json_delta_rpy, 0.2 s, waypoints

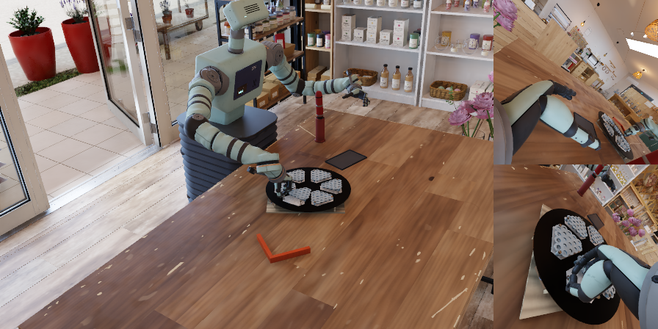R 534 -369 39, 0 -4 -100, 9 99 -4, 0, tips 14 32 91, 16 46 92, 5 37 54. L 476 295 155, 0 -100 -3, -100 0 10, 81, tips 13 10 103, 18 -88 105, 4 -90 106. Base. Camera 1387 -1623 1007, -55 68 -48, 80 60 -7

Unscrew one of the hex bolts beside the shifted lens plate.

{"right": {"position": {"x": 0.2, "y": 0.1, "z": -0.5}, "rotation": {"roll": 0.0, "pitch": 0.0, "yaw": -0.1}, "thumb": {"thumb_x": 0.3, "thumb_y": 4.2, "thumb_z": -2.2}, "index": {"index_x": 0.6, "index_y": -4.2, "index_z": -2.1}, "middle": {"middle_x": 0.0, "middle_y": 0.0, "middle_z": -0.1}}, "left": {"position": {"x": 0.3, "y": -0.1, "z": -0.1}, "rotation": {"roll": 0.0, "pitch": -0.1, "yaw": 0.1}, "thumb": {"thumb_x": 0.2, "thumb_y": -0.6, "thumb_z": 0.0}, "index": {"index_x": 0.0, "index_y": -0.9, "index_z": -0.3}, "middle": {"middle_x": 0.1, "middle_y": -0.2, "middle_z": 0.0}}, "base": {"forward": 0.2, "left": 0.1, "turn_left": 0.0}}
